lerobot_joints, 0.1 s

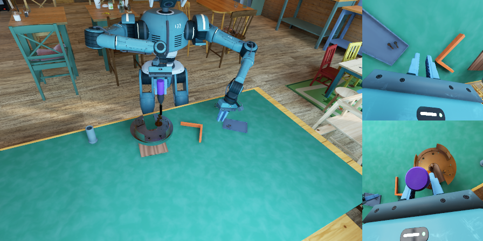R joints 103 29 -99 115 -116 84 -85, 489 -77 281, 57 -5 -82, -9 -100 -1, 35. L joints 75 55 -96 89 -88 60 41, 495 268 78, 7 -25 -96, 16 -95 26, 17. Torso joints 411. Base. Camera 1368 -167 876, -73 17 -66, 18 98 6
{"right_j1.pos": 102.8, "right_j2.pos": 28.9, "right_j3.pos": -98.9, "right_j4.pos": 115.4, "right_j5.pos": -116.1, "right_j6.pos": 84.2, "right_j7.pos": -85.4, "right_grip.pos": 31, "left_j1.pos": 75.0, "left_j2.pos": 54.8, "left_j3.pos": -95.7, "left_j4.pos": 88.8, "left_j5.pos": -87.7, "left_j6.pos": 60.4, "left_j7.pos": 40.9, "left_grip.pos": 16, "t1.pos": 411.2, "forward.pos": 0.0, "left.pos": 0.0, "turn_left.pos": 0.0}

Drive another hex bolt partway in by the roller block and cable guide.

{"right_j1.pos": 102.9, "right_j2.pos": 28.9, "right_j3.pos": -98.8, "right_j4.pos": 115.4, "right_j5.pos": -116.1, "right_j6.pos": 84.3, "right_j7.pos": -85.4, "right_grip.pos": 1, "left_j1.pos": 76.4, "left_j2.pos": 54.0, "left_j3.pos": -98.5, "left_j4.pos": 87.2, "left_j5.pos": -93.4, "left_j6.pos": 65.1, "left_j7.pos": 57.2, "left_grip.pos": 16, "t1.pos": 411.3, "forward.pos": 0.0, "left.pos": 0.0, "turn_left.pos": 0.0}
